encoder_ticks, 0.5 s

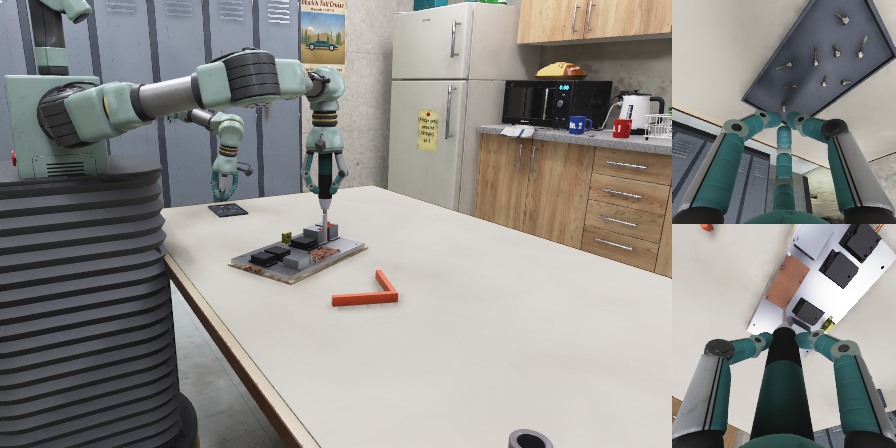R joints 107 41 -107 83 -109 102 73, 566 -279 173, 2 1 -100, -42 91 0, 27, tips 0 -22 146, 19 12 146, -17 10 146. L joints 95 45 -111 94 -120 101 -95, 491 320 40, -13 16 -98, -38 -92 -10, 8, tips 0 12 147, 10 -6 147, -10 -6 146. Torso joints 284. Base. Camera -10 -1335 421, 48 83 -27, 87 -50 1
3263,2518,831,2993,812,3211,2876,27,0,-22,146,19,12,146,-17,10,146,3124,2563,780,3115,685,3192,962,8,0,12,147,10,-6,147,-10,-6,146,284,0,0,2048

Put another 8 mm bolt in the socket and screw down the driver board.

3261,2520,830,2995,810,3208,2877,12,0,7,129,-18,-10,114,17,-9,120,3076,2649,846,3180,677,3101,1089,8,0,11,147,10,-6,147,-11,-6,146,284,0,0,2048
